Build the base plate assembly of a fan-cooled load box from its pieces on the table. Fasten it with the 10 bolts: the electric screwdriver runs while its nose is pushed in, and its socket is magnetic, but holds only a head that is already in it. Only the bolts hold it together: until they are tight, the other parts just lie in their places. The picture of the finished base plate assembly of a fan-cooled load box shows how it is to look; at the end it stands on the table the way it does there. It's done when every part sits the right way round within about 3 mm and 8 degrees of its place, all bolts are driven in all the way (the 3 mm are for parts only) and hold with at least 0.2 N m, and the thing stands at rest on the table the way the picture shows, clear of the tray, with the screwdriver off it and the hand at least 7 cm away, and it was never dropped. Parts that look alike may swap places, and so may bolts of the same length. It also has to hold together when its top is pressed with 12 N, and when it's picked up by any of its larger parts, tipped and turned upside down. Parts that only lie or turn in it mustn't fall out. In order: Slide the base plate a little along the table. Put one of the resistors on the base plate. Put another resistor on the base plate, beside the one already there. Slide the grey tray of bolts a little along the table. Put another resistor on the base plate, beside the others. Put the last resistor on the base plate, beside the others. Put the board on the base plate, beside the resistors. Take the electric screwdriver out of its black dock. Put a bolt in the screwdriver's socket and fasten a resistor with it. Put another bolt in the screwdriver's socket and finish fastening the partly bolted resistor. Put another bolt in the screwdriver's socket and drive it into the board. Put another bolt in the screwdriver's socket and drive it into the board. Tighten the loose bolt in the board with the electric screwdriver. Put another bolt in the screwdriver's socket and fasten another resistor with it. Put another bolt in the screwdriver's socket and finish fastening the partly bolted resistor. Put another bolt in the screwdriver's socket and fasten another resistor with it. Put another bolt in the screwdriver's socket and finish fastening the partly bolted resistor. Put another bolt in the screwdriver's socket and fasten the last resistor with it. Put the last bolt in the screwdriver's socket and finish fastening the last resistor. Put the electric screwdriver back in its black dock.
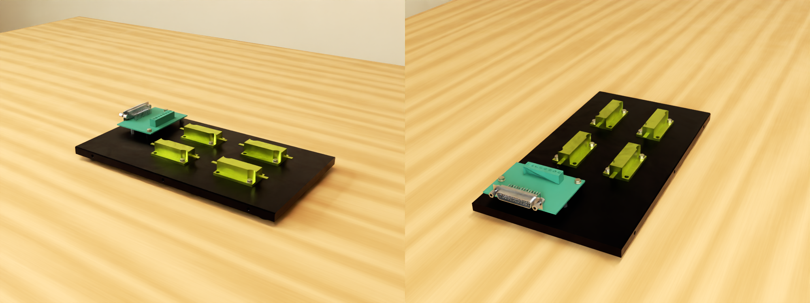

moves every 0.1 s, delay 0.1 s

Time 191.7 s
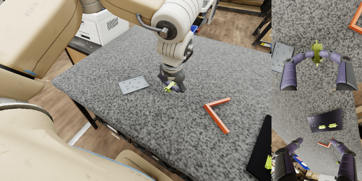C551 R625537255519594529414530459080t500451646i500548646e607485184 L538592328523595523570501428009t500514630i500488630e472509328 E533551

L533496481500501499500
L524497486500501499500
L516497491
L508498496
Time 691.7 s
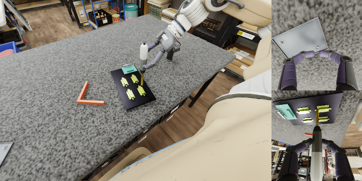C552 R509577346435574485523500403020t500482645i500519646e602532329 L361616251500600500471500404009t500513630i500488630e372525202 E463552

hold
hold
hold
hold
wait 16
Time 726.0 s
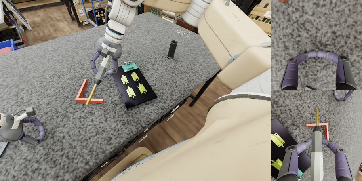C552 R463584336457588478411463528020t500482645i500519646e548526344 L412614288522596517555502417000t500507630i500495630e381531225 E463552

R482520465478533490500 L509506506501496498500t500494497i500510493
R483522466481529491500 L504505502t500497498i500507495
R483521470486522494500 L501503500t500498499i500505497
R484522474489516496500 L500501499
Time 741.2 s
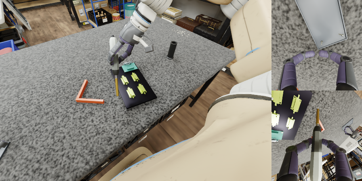C552 R483569338443581489454457422020t500482646i500518645e576521341 L380610276503600497408504539009t500513630i500487630e385518228 E463552

R542492492524466510500 L492502495502519503500e497504496
R539498491521470509500 L496502497501510502500
R532503492516476507500 L498502498500504501500
R525506494512482506500
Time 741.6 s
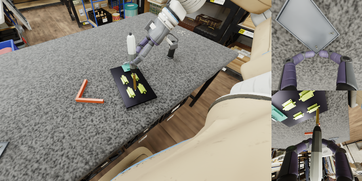C552 R501565335437576487504486401020t500482646i500518645e596526333 L376611274498600499424499565009t500513630i500487630e383517225 E463552

R517510496507488503500
R509512497503494501500
R504510499
R501505499501499500500
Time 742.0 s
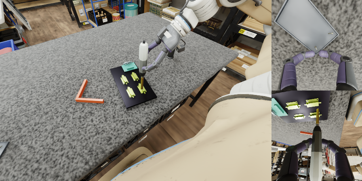C552 R508570334435575484523499403020t500482646i500518645e603531328 L375611274498600499424499566009t500513630i500487630e383518225 E463552

R500501499
R500499498500500500500
hold
hold
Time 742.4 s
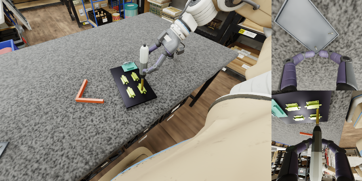C552 R509572334435574484524500403020t500482646i500518645e604532327 L375611274498600499424499565009t500513630i500487630e383518225 E463552

hold
hold
hold
hold
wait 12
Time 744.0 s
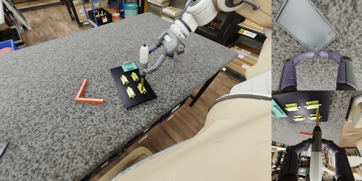C552 R509572334435574484524499403020t500482646i500518645e604532327 L375611274498600499424499565009t500513630i500487630e383518225 E463552

hold
hold
hold
hold
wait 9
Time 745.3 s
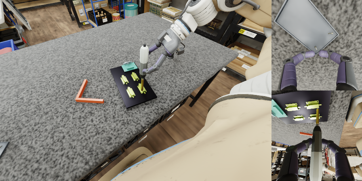C552 R509572334435574484524499403020t500482646i500518645e604532327 L375611274498600499424499565009t500513630i500487630e383518225 E463552

hold
hold
hold
hold
hold
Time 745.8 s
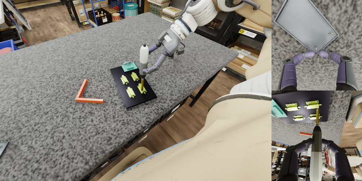C552 R509572334435574484524499403020t500482646i500518645e604532327 L375611274498600499424499565009t500513630i500487630e383518225 E463552

hold
hold
hold
hold
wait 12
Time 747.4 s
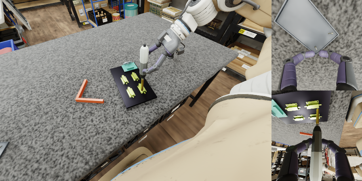C552 R509572334435574484524499403020t500482646i500518645e604532327 L375611274498600499424499565009t500513630i500487630e383518225 E463552

hold
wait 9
R500498499
R499499500
hold
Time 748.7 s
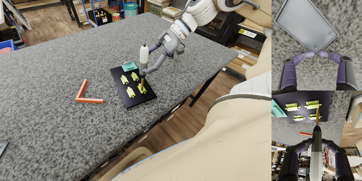C552 R509572334435574484524499403020t500482646i500518645e604532327 L375611274498600499424499565009t500513630i500487630e383518225 E463552

R500500499
R500501498
R500501498
R500501499
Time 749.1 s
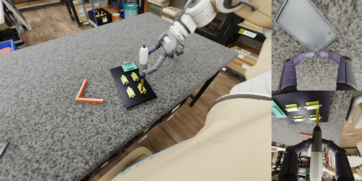C552 R508573334435574484524499403020t500482646i500518645e604532327 L375611274498600499424499565009t500513630i500487630e383518225 E463552

R500501499
R500500499
R500500498
R500500498
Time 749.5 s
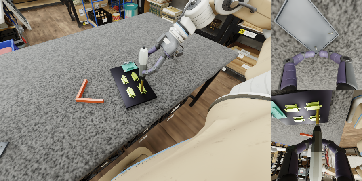C552 R508574334435574484524499403020t500482646i500518645e604533327 L375611274498600499424499565009t500513630i500487630e383518225 E463552

R501501498
R501502498
R501502498
hold
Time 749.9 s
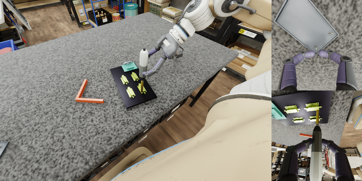C552 R508576334435574484524499403020t500482645i500518645e604533327 L375611274498600499424499565009t500513630i500487630e383518225 E463552

R500498499
hold
hold
hold
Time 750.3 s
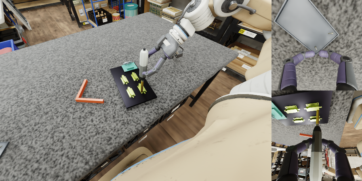C552 R509576334435574484524499403020t500482646i500518645e604533327 L375611274498600499424499565009t500513630i500487630e383518225 E463552

hold
hold
hold
hold
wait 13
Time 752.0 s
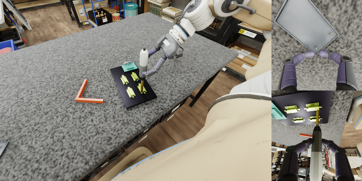C552 R509576334435574484524499403020t500482646i500518645e604533327 L375611274498600499424499565009t500513630i500487630e383518225 E463552

hold
hold
hold
hold
hold
hold
hold
hold
hold
Ri500455470
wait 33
R500500498
R500502498
R500503499
R500502499
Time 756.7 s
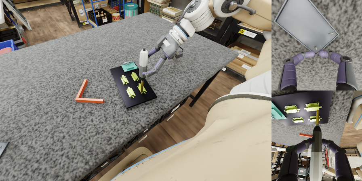C552 R508576334435574484524499403020t500482645i500518645e604533327 L375611274498600499424499565009t500513630i500487630e383518225 E463552

hold
R500502498
hold
hold
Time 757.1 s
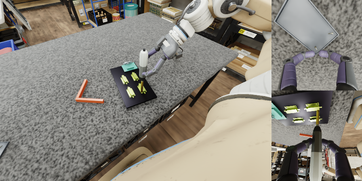C552 R508576335435574484524500403020t500482645i500518645e604533327 L375611274498600499424499565009t500513630i500487630e383518225 E463552

R501502499
hold
hold
R500503498
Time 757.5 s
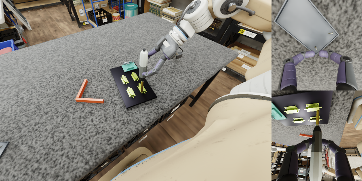C552 R508576335435574484524500403020t500482645i500518645e605533327 L375611274498600499424499565009t500513630i500487630e383518225 E463552

hold
hold
R500502499500500499500
hold
